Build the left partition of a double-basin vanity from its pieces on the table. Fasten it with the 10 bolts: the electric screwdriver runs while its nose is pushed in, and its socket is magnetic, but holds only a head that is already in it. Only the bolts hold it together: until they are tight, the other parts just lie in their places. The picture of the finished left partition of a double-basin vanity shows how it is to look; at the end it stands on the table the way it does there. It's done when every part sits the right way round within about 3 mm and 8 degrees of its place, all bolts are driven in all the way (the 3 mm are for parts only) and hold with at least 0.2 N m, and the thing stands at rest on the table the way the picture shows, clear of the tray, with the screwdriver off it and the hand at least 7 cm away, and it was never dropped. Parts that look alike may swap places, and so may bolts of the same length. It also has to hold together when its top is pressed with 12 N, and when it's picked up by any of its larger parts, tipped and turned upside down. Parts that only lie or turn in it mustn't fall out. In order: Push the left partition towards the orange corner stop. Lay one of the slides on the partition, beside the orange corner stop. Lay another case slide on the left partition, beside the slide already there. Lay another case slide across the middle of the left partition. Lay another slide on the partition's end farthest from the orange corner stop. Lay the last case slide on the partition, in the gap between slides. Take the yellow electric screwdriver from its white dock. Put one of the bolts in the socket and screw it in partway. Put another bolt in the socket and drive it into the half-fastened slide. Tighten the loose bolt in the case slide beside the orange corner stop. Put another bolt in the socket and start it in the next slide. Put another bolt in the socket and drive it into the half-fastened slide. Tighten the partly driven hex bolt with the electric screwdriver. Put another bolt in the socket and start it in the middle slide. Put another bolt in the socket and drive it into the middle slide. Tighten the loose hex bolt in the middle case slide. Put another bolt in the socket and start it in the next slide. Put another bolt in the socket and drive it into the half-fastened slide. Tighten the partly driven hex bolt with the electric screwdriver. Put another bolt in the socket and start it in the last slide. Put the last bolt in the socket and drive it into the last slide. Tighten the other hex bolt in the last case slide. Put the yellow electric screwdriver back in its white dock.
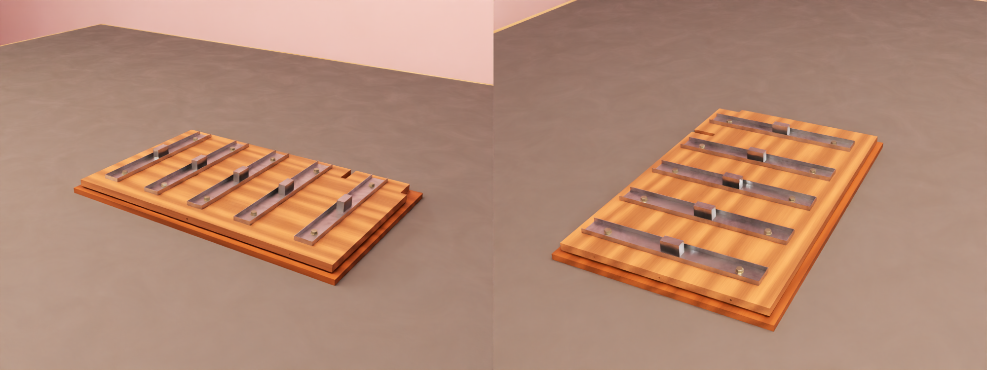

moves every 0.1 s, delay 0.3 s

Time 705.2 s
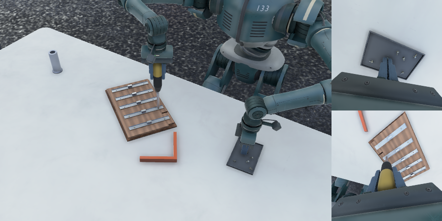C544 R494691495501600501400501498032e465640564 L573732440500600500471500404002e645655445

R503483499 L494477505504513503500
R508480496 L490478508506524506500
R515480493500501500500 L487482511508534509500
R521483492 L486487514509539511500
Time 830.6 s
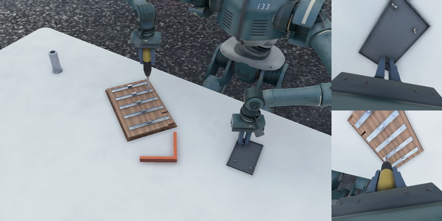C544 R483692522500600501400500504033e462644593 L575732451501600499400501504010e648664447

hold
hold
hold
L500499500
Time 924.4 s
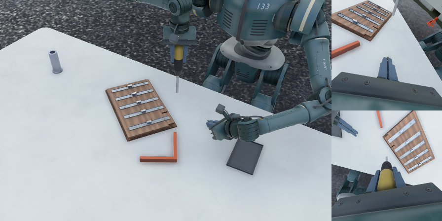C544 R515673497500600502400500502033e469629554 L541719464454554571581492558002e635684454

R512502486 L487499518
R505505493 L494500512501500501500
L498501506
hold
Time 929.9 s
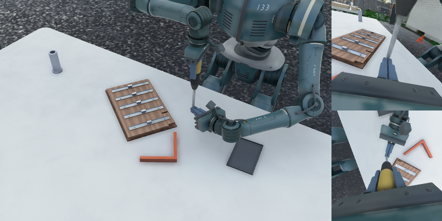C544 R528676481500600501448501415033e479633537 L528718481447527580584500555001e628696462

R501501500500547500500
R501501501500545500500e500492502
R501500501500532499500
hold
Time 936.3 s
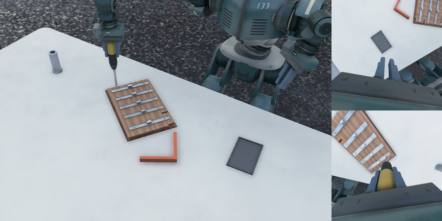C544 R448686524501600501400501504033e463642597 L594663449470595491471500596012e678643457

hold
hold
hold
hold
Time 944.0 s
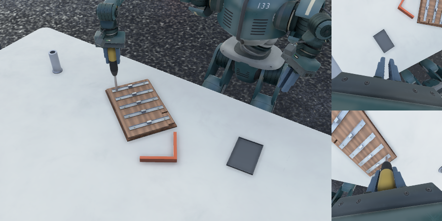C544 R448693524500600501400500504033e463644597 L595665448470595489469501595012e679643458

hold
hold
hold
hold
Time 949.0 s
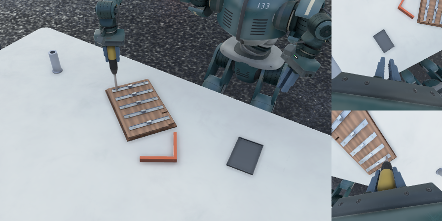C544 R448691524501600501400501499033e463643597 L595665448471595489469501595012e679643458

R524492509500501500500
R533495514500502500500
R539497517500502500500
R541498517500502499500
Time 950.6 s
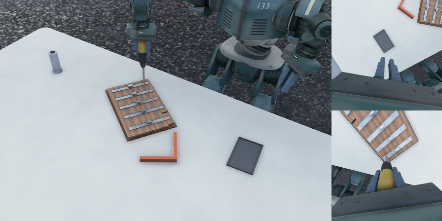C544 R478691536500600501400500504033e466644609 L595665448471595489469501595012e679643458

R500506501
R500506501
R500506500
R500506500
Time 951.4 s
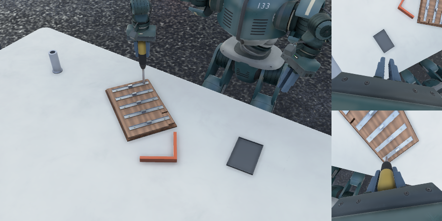C544 R478693536500600501400500504033e466645609 L595665448471595489469501595012e679643458

hold
hold
hold
hold
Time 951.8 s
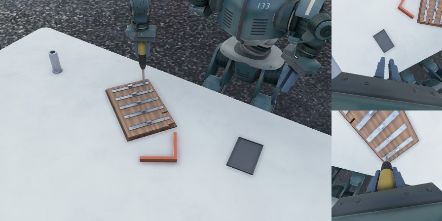C544 R477693536500600501400500504033e466645609 L595665448470595489469501595012e679643458

hold
hold
hold
hold
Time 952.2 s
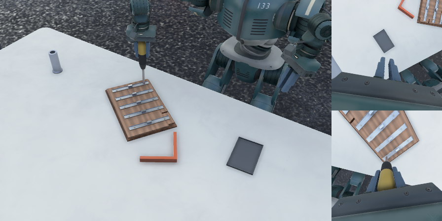C544 R477693536500600501400500504033e466645609 L595665448470595489469501595012e679643458

hold
hold
hold
hold
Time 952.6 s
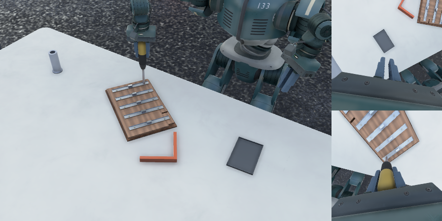C544 R477693536500600501400500503033e466645609 L595665448470595489469501595012e679643458

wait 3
R500501501
R500498501
R500498501500499499500
R500498500500498499500
R500499500500497500500
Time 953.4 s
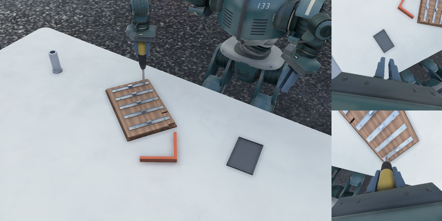C544 R477693536500600501400500504033e466645609 L595665448470595489469501595012e679643458

R500498500500497500500
R500497500500497500500
R499496500
R500495500
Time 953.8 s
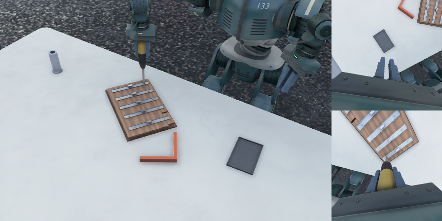C544 R477692536501600501400501502033e466645609 L595665448471595489469501595012e679644458

R500495500
hold
hold
hold
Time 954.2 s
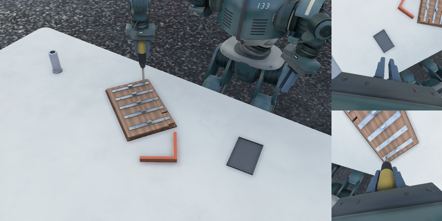C544 R477691536501600501400501499033e466644609 L595665448471595489469501595012e679643458

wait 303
R500498500
R500494500
R499487499
R497480495
R494474489e496490485
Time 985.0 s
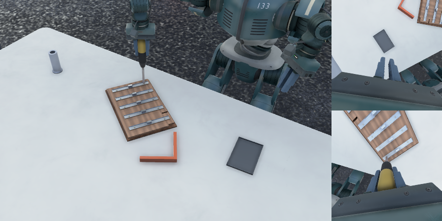C544 R477691536501600501400501499033e466644609 L595665448471595489469501595012e679643458

R490471480500501500500 Le499502500
R486471474500502500500e494487471
R485473470
R484472467500502501500
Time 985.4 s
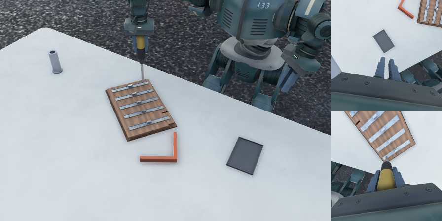C544 R476684534501600501400501499033e465642606 L595665448471595489469501595012e679643458

R484476468500502500500
R483477469500502500500
R485480474
R489484479499501501500
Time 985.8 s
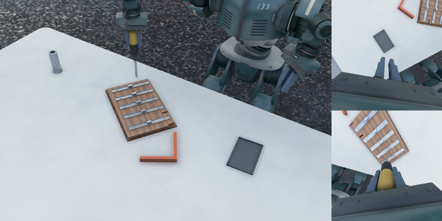C544 R470672522501600501400501501033e463637593 L595665448471595489469501595012e679643458

R493489486499501501500
R496493492
R498496497
hold
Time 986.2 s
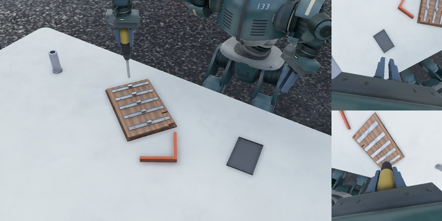C544 R464664510501600501400501504033e463633581 L595665448471595489469501595012e679643458

hold
hold
hold
hold
hold
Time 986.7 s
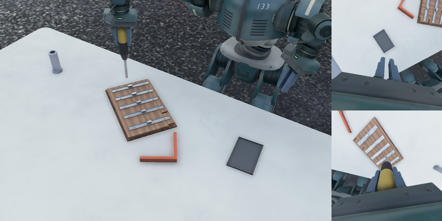C544 R463662508501600501400501504033e463632579 L595665448471595489469501595012e679643458

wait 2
B500497500
B500494500
B500491500
B500488500
B500484500
B500481500
B500478500
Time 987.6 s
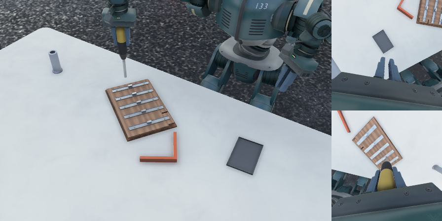C544 R461662509501600501400501504033e461632580 L593665449471595489469501595012e677643459

B500476500
B500473500
B500471500
B500468500
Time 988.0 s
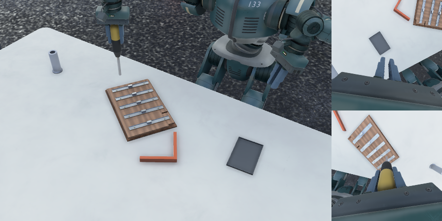C544 R455662514501600501400501504033e455632584 L587665454471595489469501595012e671643463

B500466500
B500464500
B500463500
B500462500
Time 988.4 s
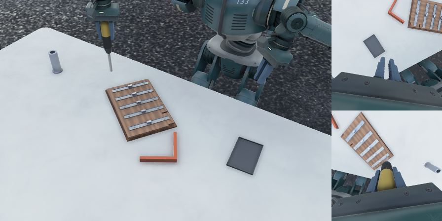C544 R444662520501600501400501504033e445632590 L576665460471595489469501595012e661643469

B500461500
B500460500
B500459500
B499459500
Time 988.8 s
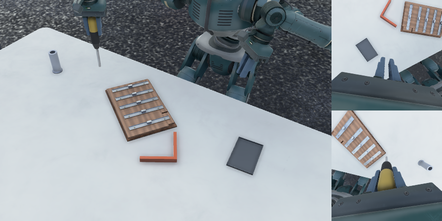C544 R431662528501600501400501504033e432632599 L564665468471595489469501595012e648643478

B499459500
B500459500
B500459500
B500460500
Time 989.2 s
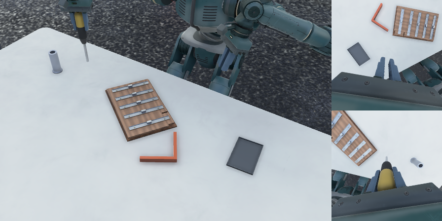C544 R417662537501600501400501504033e418632608 L549665477471595489469501595012e634643487

B500462500
B500463500
B500465500
B500466500
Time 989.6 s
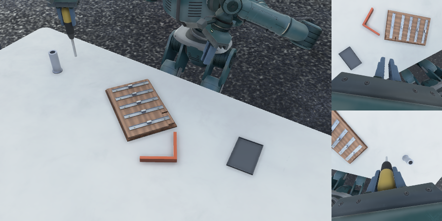C544 R403663547501600501400501504033e403632617 L535665487471595489469501595012e619643496

B500468500
B500471500
B500473500
B500476500
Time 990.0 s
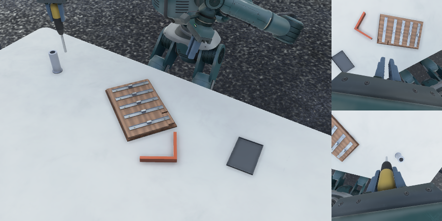C544 R390662555501600501400501504033e391632625 L522665495471595489469501595012e607643504

B500478500
B500482500
B500484500
B500488500
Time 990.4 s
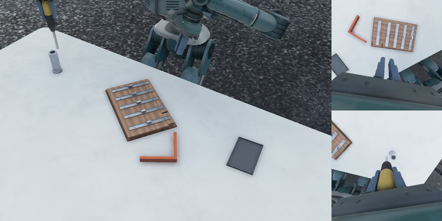C544 R381662561501600501400501504033e381632631 L513665501471595489469501595012e597643510

B500491500
B500494500
hold
hold
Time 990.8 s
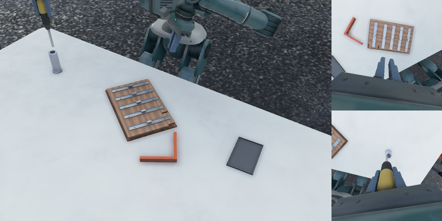C544 R375662565501600501400501504033e375632635 L507665505471595489469501595012e591643514

hold
hold
hold
hold
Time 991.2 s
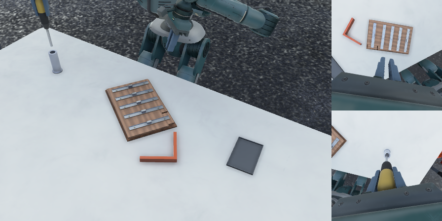C544 R374662566501600501400501504033e374632636 L506665506471595489469501595012e590643515

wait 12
R500501500
R499503500
R499507499
R499509499
R500508500
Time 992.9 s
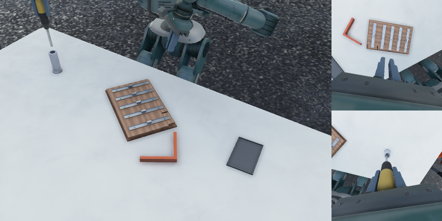C544 R374663565501600501400501504033e374633636 L506665505471595489469501595012e590643515

R500505501
hold
hold
hold
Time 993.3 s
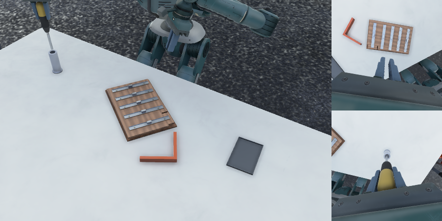C544 R373666565501600501400501504033e374634636 L506665505471595489469501595012e590643515

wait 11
R500501500
R500504500
R499510500
R499516500
R499522500
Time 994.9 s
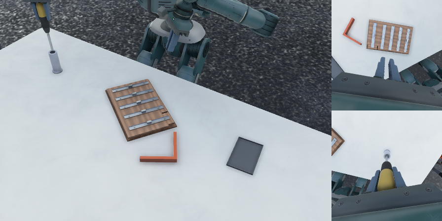C544 R373667565501600501400501504033e374634637 L506665505471595489469501595012e590643515

R501528500
R501531500
R501531500
R500527500
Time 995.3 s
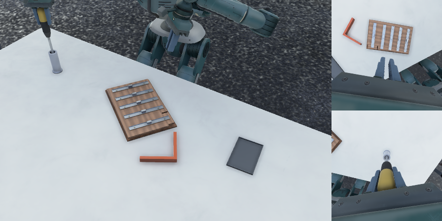C544 R373674565501600501400500504033e373637638 L506665505471595489469501595012e590643515

R500523500
R500516500
R500511500
R500505500
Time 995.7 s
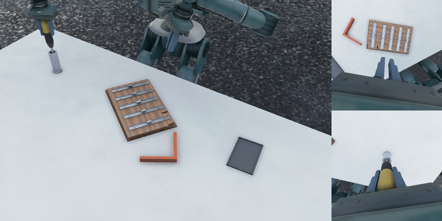C544 R373687565501600501400501504033e373642639 L506665505471595489469501595012e590643515

hold
hold
hold
hold
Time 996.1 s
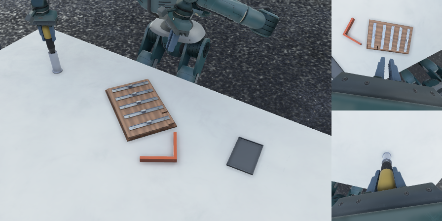C544 R373692565501600501400501504033e373644639 L506665505471595489469501595012e590643515

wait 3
R500500500
R500502500
R500504500
R500504500
R500504499
R500504499
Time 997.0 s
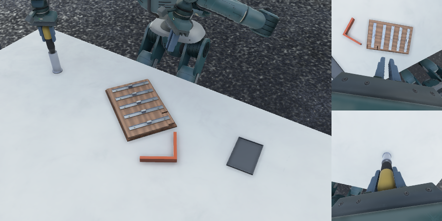C544 R373693565501600501400500504033e373644640 L506665505471595489469501595012e590643515

R500503500
R500499500
hold
hold
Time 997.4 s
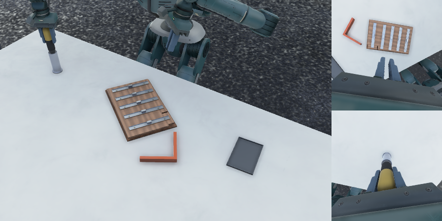C544 R373695565500600501400500504033e373644639 L506665506471595489469501595012e590643515

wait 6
R500500500500500500527
hold
hold
R500500500
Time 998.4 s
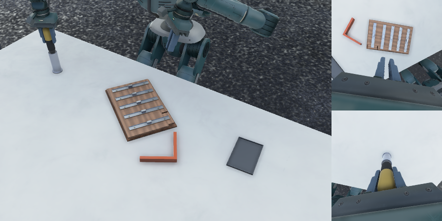C544 R373695565501600501400501504033e373644639 L506665505471595489469501595012e590643515

hold
hold
hold
hold
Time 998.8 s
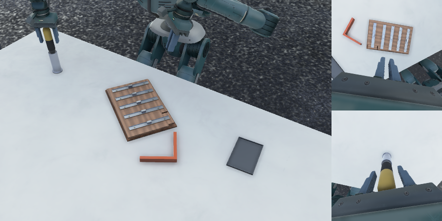C544 R373695565501600501400501504060e373644639 L506665506471595489469501595012e590643515

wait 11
R500496500
R500490500
R499479500
R499469500
R500458500
R502451500500499500500
R507452509
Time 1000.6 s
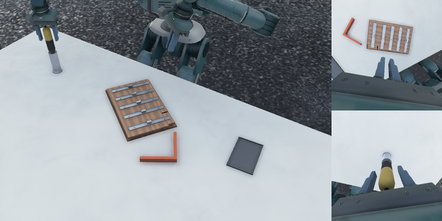C544 R373690565501600501400501504060e373643639 L506665505471595489469501595012e590643515

R515460521
R518476529
R518490530
R514499524
